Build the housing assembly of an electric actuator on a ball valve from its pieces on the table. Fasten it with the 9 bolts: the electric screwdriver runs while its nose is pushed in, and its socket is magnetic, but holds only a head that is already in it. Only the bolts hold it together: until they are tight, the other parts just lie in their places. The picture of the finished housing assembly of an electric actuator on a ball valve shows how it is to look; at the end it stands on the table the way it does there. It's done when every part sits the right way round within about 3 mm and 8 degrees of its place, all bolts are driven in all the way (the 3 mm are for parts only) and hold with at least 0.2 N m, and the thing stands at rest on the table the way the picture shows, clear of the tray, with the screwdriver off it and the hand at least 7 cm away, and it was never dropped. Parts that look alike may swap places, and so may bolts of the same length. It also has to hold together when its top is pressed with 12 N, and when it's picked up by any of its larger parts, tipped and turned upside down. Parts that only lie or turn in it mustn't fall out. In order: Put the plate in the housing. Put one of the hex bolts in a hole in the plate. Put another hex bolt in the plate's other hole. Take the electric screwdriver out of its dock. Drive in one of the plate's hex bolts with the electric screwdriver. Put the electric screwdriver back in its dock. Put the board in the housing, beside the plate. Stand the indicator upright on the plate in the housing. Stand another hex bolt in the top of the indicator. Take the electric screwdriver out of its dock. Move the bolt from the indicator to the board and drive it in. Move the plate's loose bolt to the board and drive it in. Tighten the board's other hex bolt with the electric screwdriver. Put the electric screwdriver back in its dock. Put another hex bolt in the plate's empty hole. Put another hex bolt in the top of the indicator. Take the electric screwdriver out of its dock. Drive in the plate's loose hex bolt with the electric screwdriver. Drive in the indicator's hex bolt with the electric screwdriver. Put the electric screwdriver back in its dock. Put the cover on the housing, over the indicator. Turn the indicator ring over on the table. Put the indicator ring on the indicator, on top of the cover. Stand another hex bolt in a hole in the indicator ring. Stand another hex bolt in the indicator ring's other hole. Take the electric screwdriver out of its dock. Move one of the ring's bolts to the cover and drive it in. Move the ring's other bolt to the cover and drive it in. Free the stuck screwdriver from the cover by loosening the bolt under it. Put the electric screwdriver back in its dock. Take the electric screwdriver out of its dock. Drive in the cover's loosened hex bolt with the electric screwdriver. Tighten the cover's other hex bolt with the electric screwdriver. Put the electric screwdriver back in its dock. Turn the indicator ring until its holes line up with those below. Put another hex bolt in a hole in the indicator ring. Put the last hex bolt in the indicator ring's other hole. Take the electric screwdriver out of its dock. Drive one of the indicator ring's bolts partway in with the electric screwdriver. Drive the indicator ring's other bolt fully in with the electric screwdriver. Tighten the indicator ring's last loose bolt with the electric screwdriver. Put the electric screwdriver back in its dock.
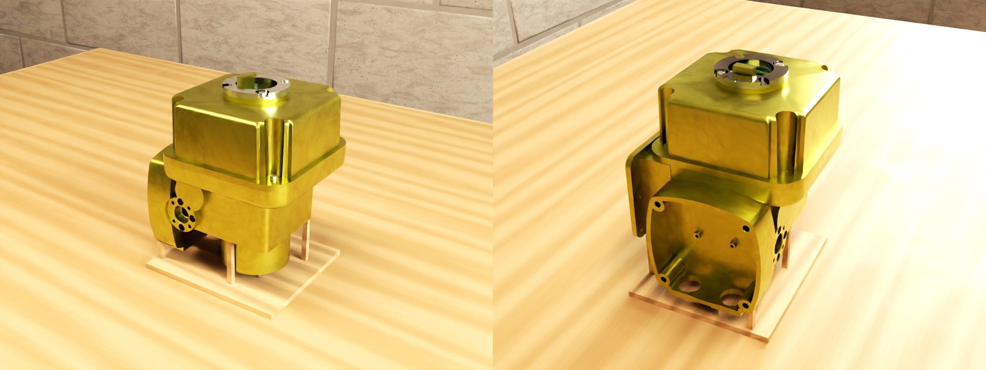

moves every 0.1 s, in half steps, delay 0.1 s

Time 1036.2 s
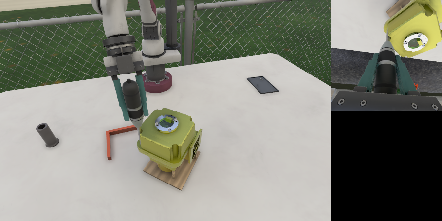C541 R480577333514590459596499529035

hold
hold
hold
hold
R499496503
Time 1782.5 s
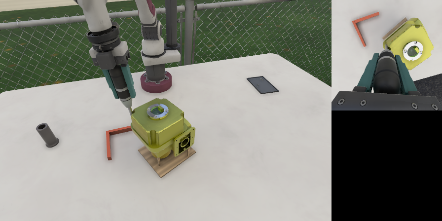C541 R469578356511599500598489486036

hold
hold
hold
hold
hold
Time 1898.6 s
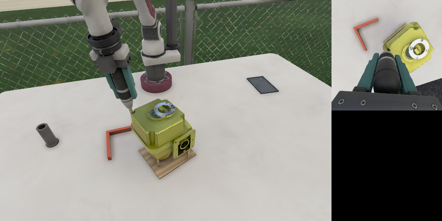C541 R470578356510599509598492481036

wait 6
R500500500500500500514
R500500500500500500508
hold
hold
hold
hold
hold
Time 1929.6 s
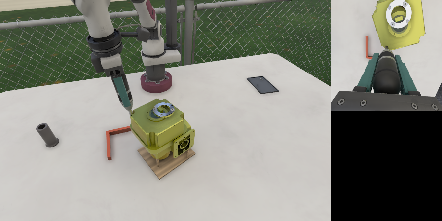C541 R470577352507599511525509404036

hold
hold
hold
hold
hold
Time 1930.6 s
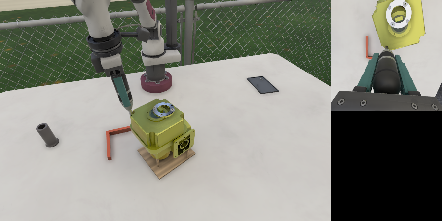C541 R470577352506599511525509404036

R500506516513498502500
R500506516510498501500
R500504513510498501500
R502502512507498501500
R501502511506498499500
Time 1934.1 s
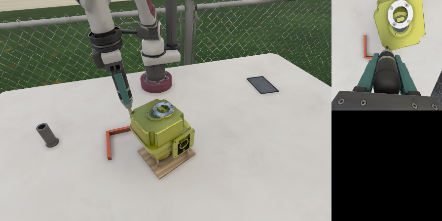C541 R470578354507600504526502403036

hold
hold
R502500504
R500500504501500497500
hold
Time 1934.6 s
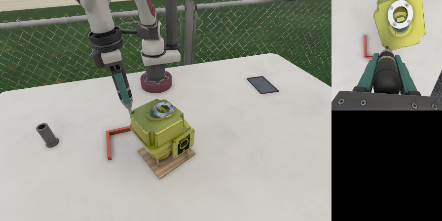C541 R470578355507600503526501403036

hold
hold
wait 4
R502500504501486497500
R502500504498454496500
R501500502498426496500
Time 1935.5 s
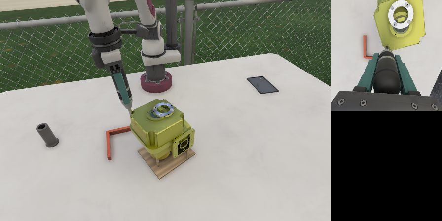C541 R470578355508600503533500405036

R503500501497414495500
R501500502497412495500
R502500504495412496500
R502500504494412494500
R503500501494412494500
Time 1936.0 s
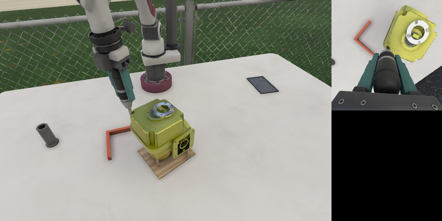C541 R470578355507600503589495455036

R503500501497424495500
R503500501499456494500
R501500502500486496500
hold
hold
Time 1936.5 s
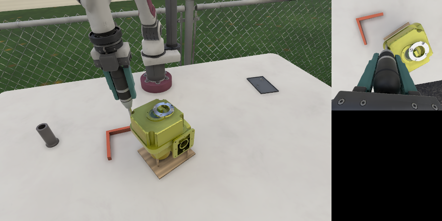C541 R470578355507600504600493496036

hold
hold
hold
hold
hold
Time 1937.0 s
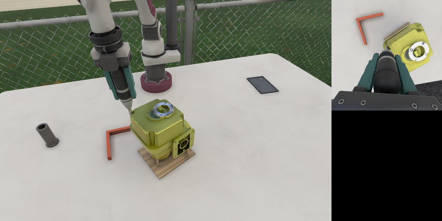C541 R470578355507600504600493496036

hold
hold
hold
hold
hold
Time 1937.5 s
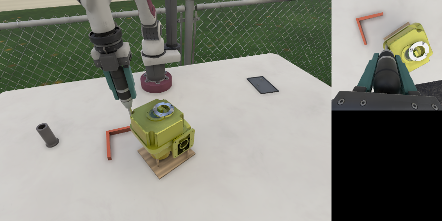C541 R470578355507600504600493496036

hold
hold
hold
hold
hold
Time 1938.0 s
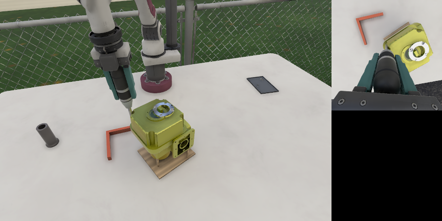C541 R470578355507600504600493496036

hold
R503502501
hold
R503504501
R503506501
R503508501
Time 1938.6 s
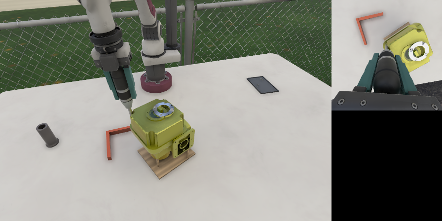C541 R470578355507600504600493496036

hold
R501506502
R502508504
R502508504
hold
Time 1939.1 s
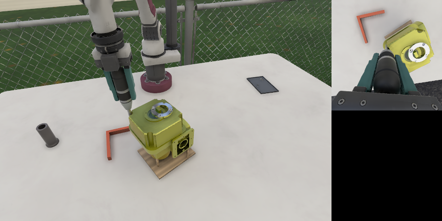C541 R469578354503600501600497497036

hold
hold
hold
hold
hold
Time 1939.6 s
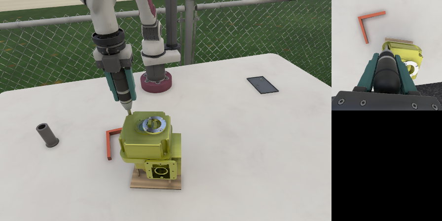C541 R469578354503600502600497498036

hold
hold
hold
hold
hold
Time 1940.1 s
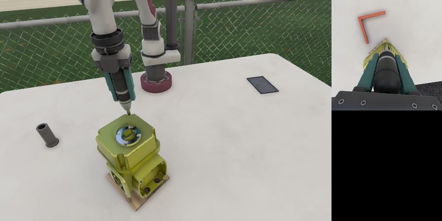C541 R469578354504600502600496496036

hold
hold
R508510507
R508512507
R508512507
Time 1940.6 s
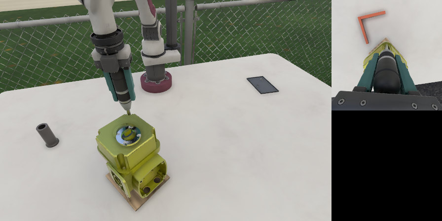C541 R469579354504600502600496496036

R508514507
hold
hold
hold
hold
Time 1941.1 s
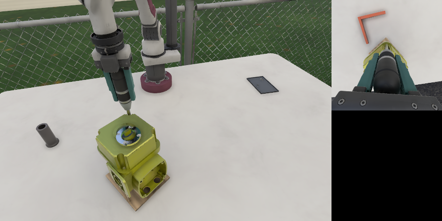C541 R469579354504600502600496496036

hold
hold
hold
hold
hold
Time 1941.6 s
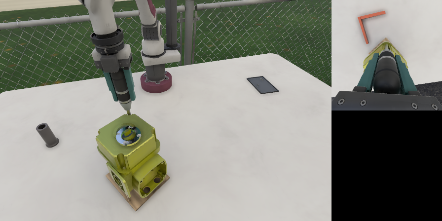C541 R469579354504600502600496496036

hold
hold
hold
hold
hold
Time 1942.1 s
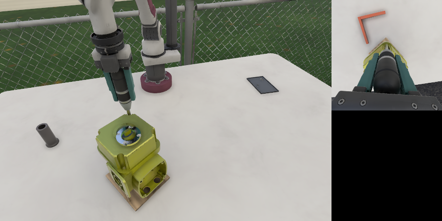C541 R469579354504600502600496496036

R508516507
R508518507
R508520507
hold
hold
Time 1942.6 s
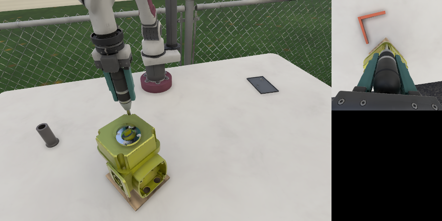C541 R469579354504600502600496496036

hold
hold
hold
hold
hold
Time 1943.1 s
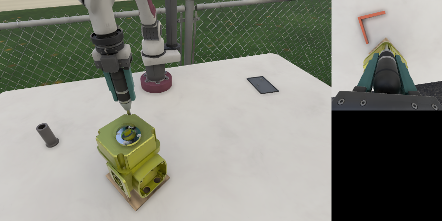C541 R469579354504600502600496496036

hold
hold
hold
hold
hold
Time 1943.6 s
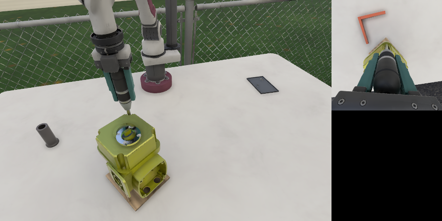C541 R469579354504600502600496496036

hold
hold
hold
hold
hold
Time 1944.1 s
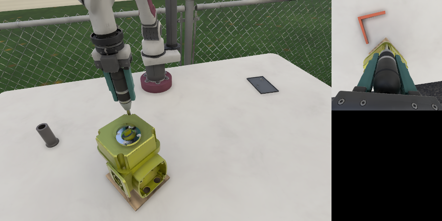C541 R469579354504600502600496496036

hold
hold
hold
hold
hold
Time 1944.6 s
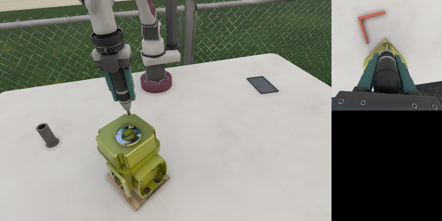C541 R469579354504600502600496496036

hold
hold
hold
hold
hold
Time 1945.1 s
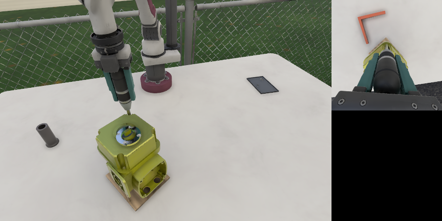C541 R469579354504600502600496496036

hold
hold
hold
hold
hold
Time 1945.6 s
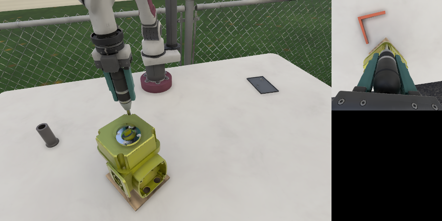C541 R469579354504600502600496496036

hold
hold
hold
hold
hold
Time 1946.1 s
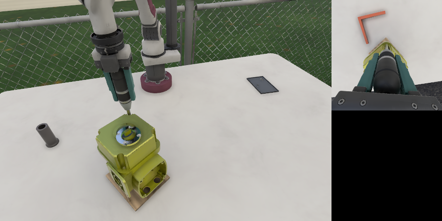C541 R469579354504600502600496496036

hold
hold
hold
hold
hold
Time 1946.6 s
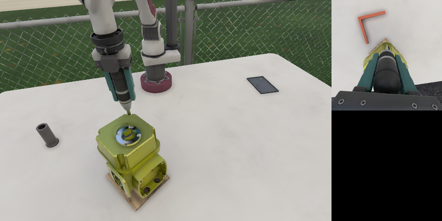C541 R469579354504600502600496496036

hold
hold
hold
hold
hold
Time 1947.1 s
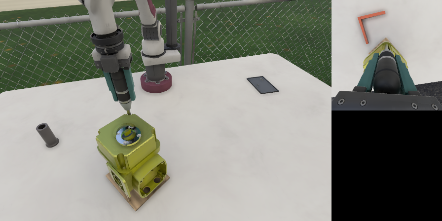C541 R469579354504600502600496496036

hold
hold
hold
hold
hold
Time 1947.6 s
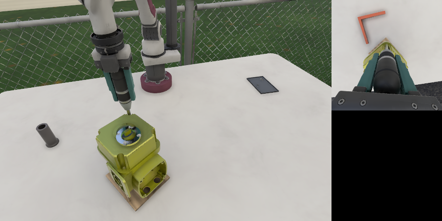C541 R469579354504600502600496496036

hold
hold
R507518505
R507516505
R507512505
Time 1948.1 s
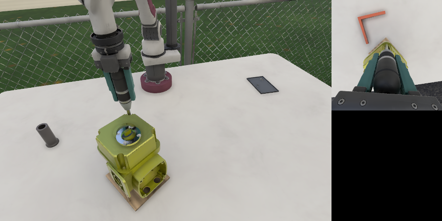C541 R469579354504600503600496496036

R508506507
R508504507
R507500505
R507498505
hold
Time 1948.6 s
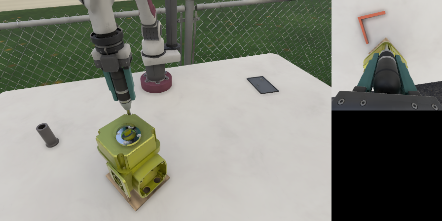C541 R469578354504600503600496496036

R508500507
hold
hold
R507502505
hold
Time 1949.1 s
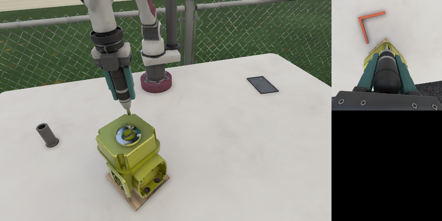C541 R469578354504600502600496496036

hold
hold
hold
hold
hold
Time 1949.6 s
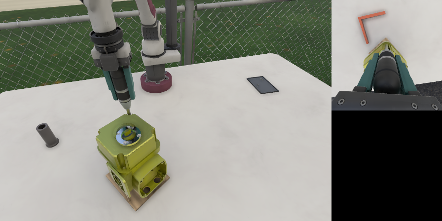C541 R469578354504600503600496496036

hold
hold
hold
hold
hold
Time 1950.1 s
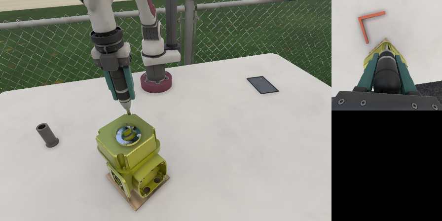C541 R469578354504600503600496496036

hold
hold
hold
hold
hold
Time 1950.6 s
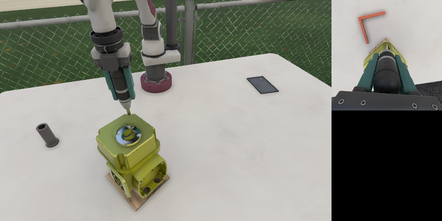C541 R469578354504600503600496496036

hold
hold
hold
hold
hold
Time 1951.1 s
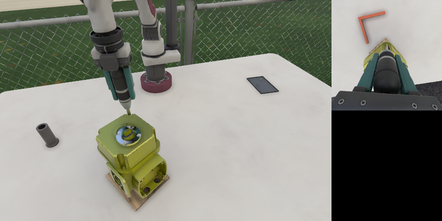C541 R469578354504600503600496496036

hold
hold
hold
hold
hold
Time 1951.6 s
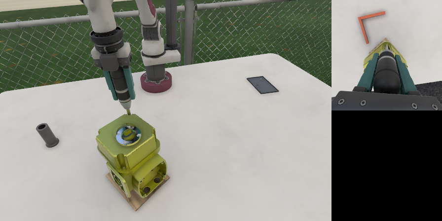C541 R469578354504600503600496496036

hold
hold
hold
hold
hold
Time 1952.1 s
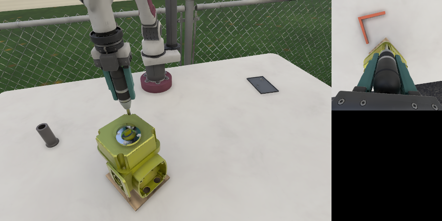C541 R469578354504600503600496496036

hold
hold
hold
hold
hold
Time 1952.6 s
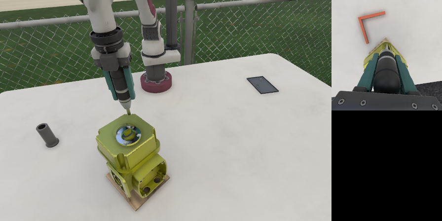C541 R469578354504600503600496496036

hold
hold
hold
hold
hold
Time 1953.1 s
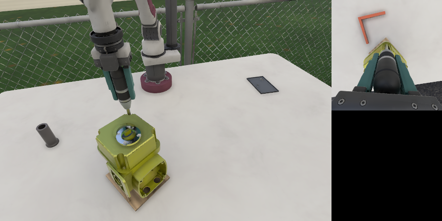C541 R469578354504600503600496496036

hold
hold
hold
hold
hold
